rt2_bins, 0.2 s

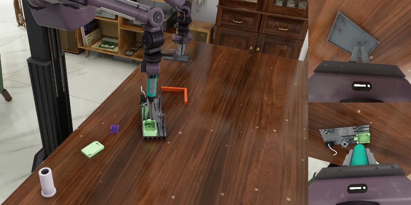R 526 -182 222, 1 0 -100, 44 -90 0, 36. L 431 597 39, 0 0 -100, 77 64 0, 8. Base. Camera 901 -1229 873, -27 79 -54, 93 35 4

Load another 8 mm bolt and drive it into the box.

0 128 128 128 128 128 128 194 128 128 128 128 128 128 234 128 128 128
